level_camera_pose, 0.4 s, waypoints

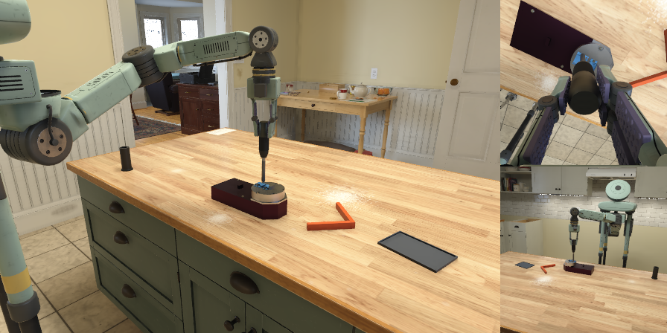R 38 216 973, 1 100 1, 96 0 -28, 29. Base. Camera 1222, 0 32 95, 100 1 0
R510554493501600501596500472029 B500500500

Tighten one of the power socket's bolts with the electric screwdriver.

R510556493500600500596500472000
